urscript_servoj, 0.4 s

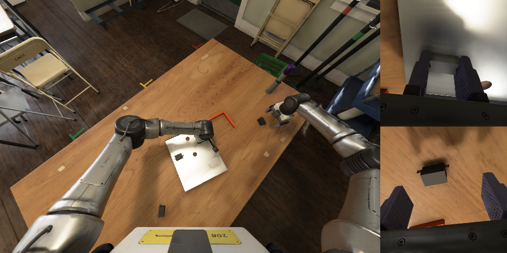R joints 56 57 -76 71 78 -70 86, 534 -491 98, 0 1 -100, -96 -29 0, 94. L joints 62 3 -105 79 64 -70 -71, 425 -75 30, 0 0 -100, -41 91 0, 35. Torso joints 414. Base. Head 0 69. Camera 216 0 778, 36 0 -93, 0 -100 0
servoj([0.9747, 1.0022, -1.3335, 1.2392, 1.3552, -1.2135, 1.5096]) # right
rq_move(0) # right
servoj([1.0793, 0.0473, -1.8390, 1.3704, 1.1178, -1.2163, -1.2467]) # left
rq_move(160) # left
set_torso([0.414])
set_base([0.000, 0.000, 0.0000])
set_head([0.0019, 1.2000])

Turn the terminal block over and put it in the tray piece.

servoj([1.0779, 0.0473, -1.8384, 1.3664, 1.1164, -1.2132, -1.2497]) # left
rq_move(125) # left
